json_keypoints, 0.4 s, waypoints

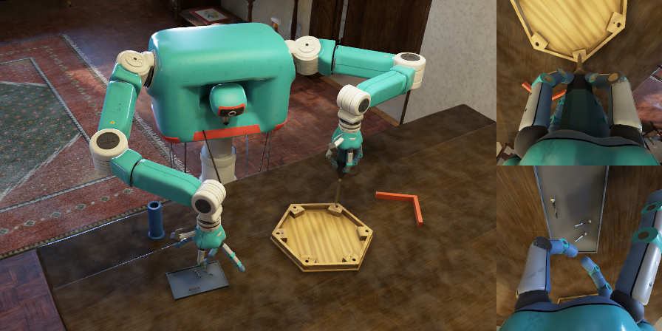R 527 -156 57, 0 0 -100, -75 66 0, 11, tips 0 -13 111, 96 0 109, 0 12 111, -96 0 109. L 382 280 196, 0 1 -100, -15 -99 -1, 26, tips 0 20 121, 19 0 122, 0 -20 122, -20 0 122. Base. Camera 1527 -386 1104, -77 25 -58, 28 96 4
{"right": {"points": [526.2, -156.1, 176.5, 538.4, -166.8, 56.6, 514.9, -146.0, 56.5], "thumb": [0.0, -12.6, 110.9], "index": [96.1, 0.0, 108.5], "middle": [0.0, 12.2, 110.7], "ring": [-96.0, 0.0, 108.5]}, "left": {"points": [382.2, 278.7, 316.0, 378.6, 256.6, 195.8, 385.6, 302.5, 196.1], "thumb": [0.0, 20.0, 121.4], "index": [19.5, 0.0, 122.0], "middle": [0.0, -19.8, 122.4], "ring": [-20.1, 0.0, 122.2]}, "base": [0.0, 0.0, 0.000]}

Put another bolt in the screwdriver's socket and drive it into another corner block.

{"right": {"points": [525.7, -156.1, 176.6, 538.4, -167.1, 56.7, 514.4, -146.1, 56.5], "thumb": [0.0, -13.0, 110.6], "index": [96.0, 0.0, 108.7], "middle": [0.0, 12.5, 110.8], "ring": [-96.3, 0.0, 108.3]}, "left": {"points": [383.2, 279.8, 318.8, 380.8, 264.9, 198.7, 385.6, 296.4, 198.9], "thumb": [0.0, -8.0, 102.5], "index": [-20.6, -3.0, 89.9], "middle": [0.0, 21.2, 86.3], "ring": [21.0, -2.0, 87.7]}, "base": [0.1, -0.1, 0.001]}
